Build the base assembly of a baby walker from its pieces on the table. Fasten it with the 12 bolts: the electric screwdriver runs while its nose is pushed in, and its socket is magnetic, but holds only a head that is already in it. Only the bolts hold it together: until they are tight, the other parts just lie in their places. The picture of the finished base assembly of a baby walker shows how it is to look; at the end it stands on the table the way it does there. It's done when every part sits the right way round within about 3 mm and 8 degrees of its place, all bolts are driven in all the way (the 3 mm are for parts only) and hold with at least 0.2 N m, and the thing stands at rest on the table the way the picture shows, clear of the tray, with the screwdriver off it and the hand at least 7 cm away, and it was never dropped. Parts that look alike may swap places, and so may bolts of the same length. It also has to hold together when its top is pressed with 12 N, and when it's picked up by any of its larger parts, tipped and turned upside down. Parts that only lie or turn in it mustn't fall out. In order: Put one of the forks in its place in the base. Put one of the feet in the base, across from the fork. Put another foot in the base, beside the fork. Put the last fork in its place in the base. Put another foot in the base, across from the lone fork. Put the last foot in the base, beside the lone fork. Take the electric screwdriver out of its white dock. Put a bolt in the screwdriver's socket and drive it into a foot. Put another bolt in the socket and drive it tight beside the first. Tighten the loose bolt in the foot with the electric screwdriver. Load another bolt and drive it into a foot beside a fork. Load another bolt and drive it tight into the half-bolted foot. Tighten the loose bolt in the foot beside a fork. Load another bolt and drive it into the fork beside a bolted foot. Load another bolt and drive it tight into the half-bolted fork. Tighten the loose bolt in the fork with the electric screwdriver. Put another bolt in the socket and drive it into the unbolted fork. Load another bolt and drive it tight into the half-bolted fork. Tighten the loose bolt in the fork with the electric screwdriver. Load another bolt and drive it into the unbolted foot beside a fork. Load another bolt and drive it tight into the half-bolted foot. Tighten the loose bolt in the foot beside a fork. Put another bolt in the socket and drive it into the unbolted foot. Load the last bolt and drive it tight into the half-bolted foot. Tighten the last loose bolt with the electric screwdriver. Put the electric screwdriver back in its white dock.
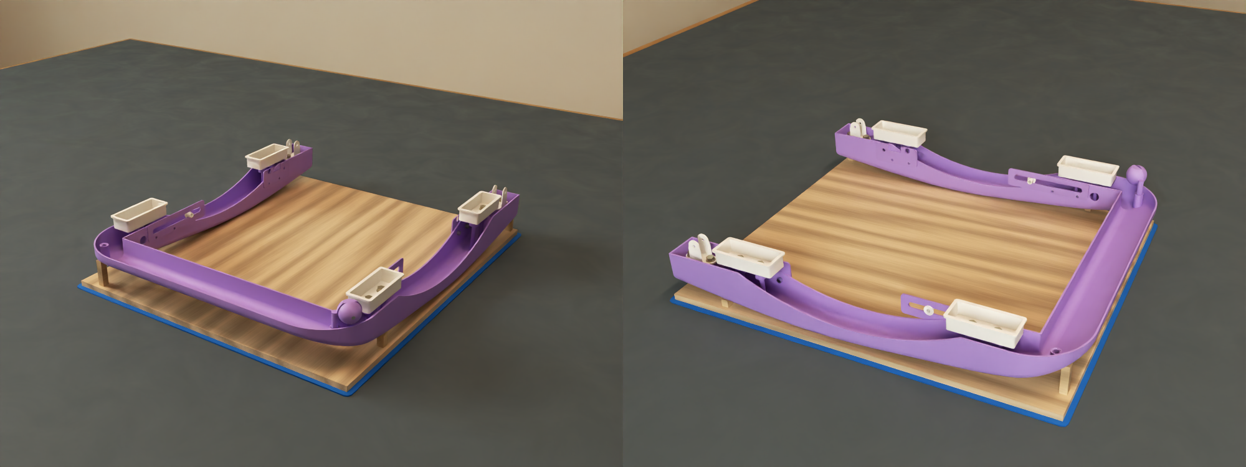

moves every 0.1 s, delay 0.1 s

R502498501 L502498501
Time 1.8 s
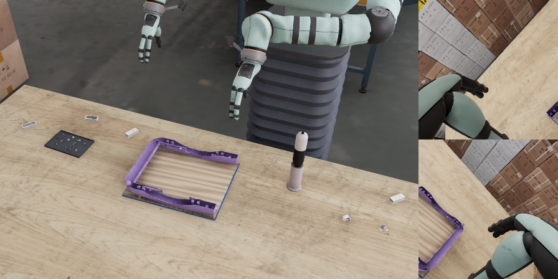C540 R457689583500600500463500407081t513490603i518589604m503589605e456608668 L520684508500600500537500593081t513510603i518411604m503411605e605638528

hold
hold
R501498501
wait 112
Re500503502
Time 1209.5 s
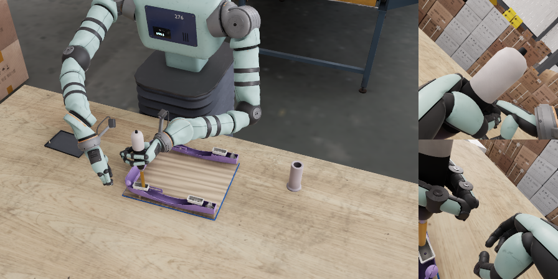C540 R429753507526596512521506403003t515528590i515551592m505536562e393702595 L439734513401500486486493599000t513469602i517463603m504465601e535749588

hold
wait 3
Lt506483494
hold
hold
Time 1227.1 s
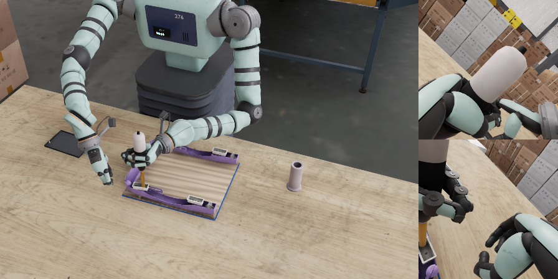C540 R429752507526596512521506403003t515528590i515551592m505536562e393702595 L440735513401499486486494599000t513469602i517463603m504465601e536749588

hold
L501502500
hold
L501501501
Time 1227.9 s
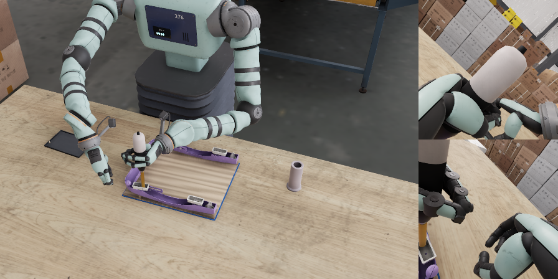C540 R429752507526596512521506403003t515528590i515551592m505536562e393702595 L440735513401500486486494599000t513469602i517463603m504465601e536749588

hold
hold
L500501501
hold
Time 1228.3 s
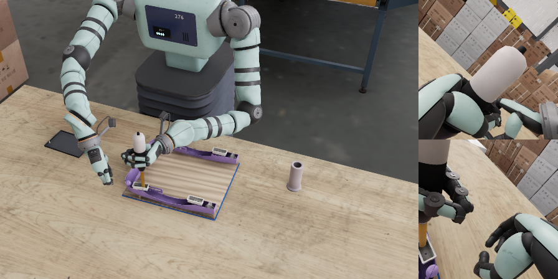C540 R429752507526596512521506403003t515528590i515551592m505536562e393702595 L440736513401500486486494599000t513469602i517463603m504465601e536749588

L500500500
L500498500500500500500
L500497500
L500497501500500500500
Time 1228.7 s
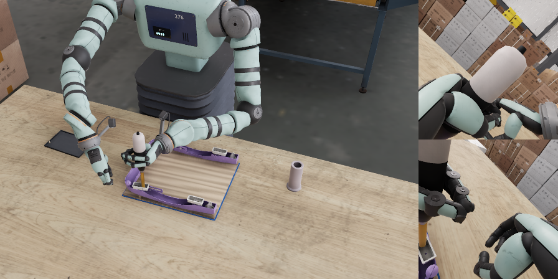C540 R429752507526596512521506403003t515528590i515551592m505536562e393702595 L440735513401500486486494599000t513469602i517463603m504465601e536749587

hold
hold
hold
hold
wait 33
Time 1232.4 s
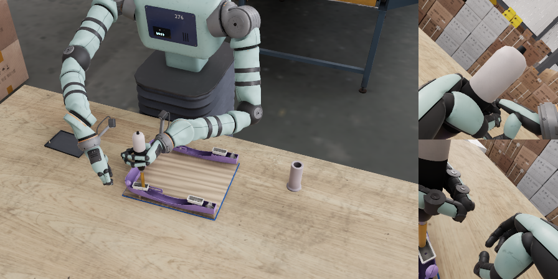C540 R429752507526596512521506403003t515528590i515551592m505536562e393702595 L440735513401500486486494599000t513469602i517463603m504465601e536749587

hold
hold
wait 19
L501497501
L501494501
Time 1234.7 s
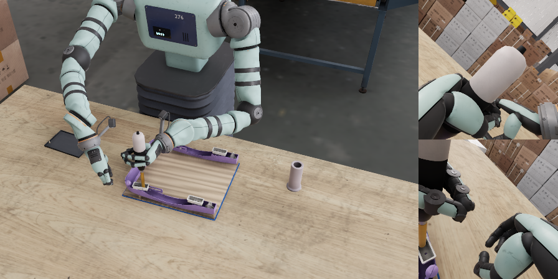C540 R429752507526596512521506403003t515528590i515551592m505536562e393702595 L440735513401500486486494599000t513469602i517463603m504465601e536749587

L502488502t504483494
L505482504500499500500i497521486
R501497503 L512479507500497499500
L519476509499496499500e512499502
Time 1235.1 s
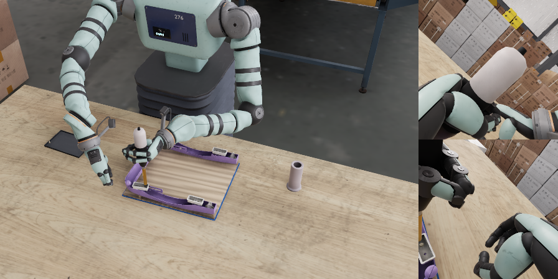C540 R429753507526596512521506403003t515528590i515551592m505536562e393702595 L442730514401500484484493599000t513469602i517463603m504465601e537749587

L527475512499494499500
L532475513500492499500
L531477513500492499500e514503513
L526480512499493499500
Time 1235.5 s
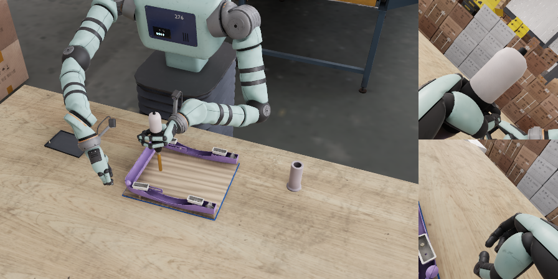C540 R429752507526596512521506403003t515528590i515551592m505536562e393702595 L455720518403501475475494597000t513469602i517463603m504465601e543750591

L518485509499495500500
L510490506
L504494503
hold
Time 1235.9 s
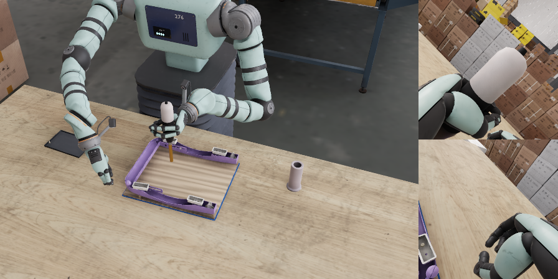C540 R429752507526596512521506403003t515528590i515551592m505536562e393702595 L462715521405501469469495595000t513469602i517463603m504465601e547751596

hold
hold
L500498502500499499500
hold
hold
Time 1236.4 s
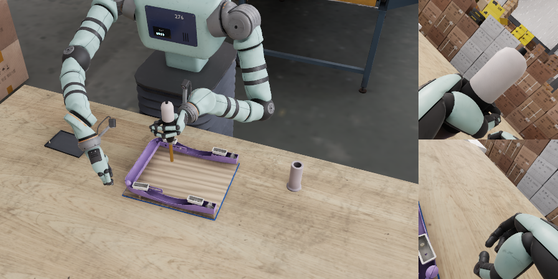C540 R429752507526596512521506403003t515528590i515551592m505536562e393702595 L462715521405501468468495595000t513469602i517463603m504465601e547751596

hold
hold
hold
hold
hold
Lt505483494
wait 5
R499497502
R499496502t500503500i501496500
R500494503t500504500i501494500
R499492503499499500500t500504500
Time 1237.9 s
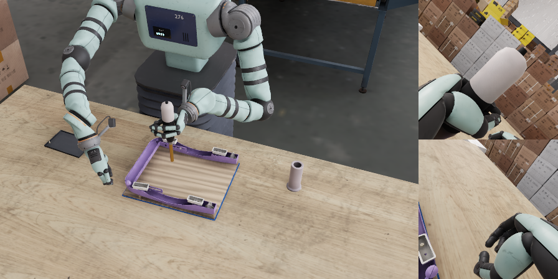C540 R429752507526596512521506403002t515529590i515550592m505536562e393702595 L462715521405501468468495595000t513469602i517463603m504465601e547751596

R496492505499496500500t500503500i501494499
R493493509499493500500t500503500i500496499
R489497513498489500500t500503500
R485500516498486499500t500504500
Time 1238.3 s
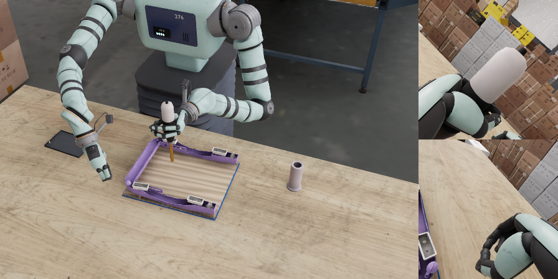C540 R427750509525596512527505404000t515533591i516543592m505536562e390702597 L462715521405501468468495595000t513469602i517463603m504465601e547751596

R483501519498484499500t500500499i500498499
R482502521497482500500t500503498i501495498m500500498
R482502521497482500500m501500497
R483502520498482500500
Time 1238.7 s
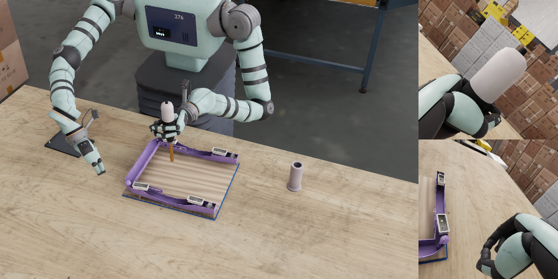C540 R420751516522597514549501413000t515534590i516543592m505536562e383705601 L462715521405501468468495595000t513469602i517463603m504465601e547751596

R482503520498482500500m500500497
R483504520498482500500i501496497m500500497
R483504520498482500500
R483504520497483500500m500500498
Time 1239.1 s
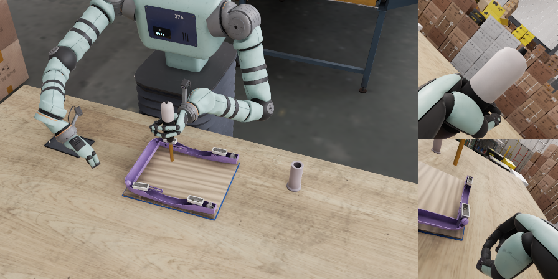C540 R412753525518597515571498430000t514534590i516542592m505536558e379708605 L462715521405501468468495595000t513469602i517463603m504465601e547751596

R484505520497483500500m500501498
R483505520498482500500
R482506520498482500500i500497498
R482506520498482500500
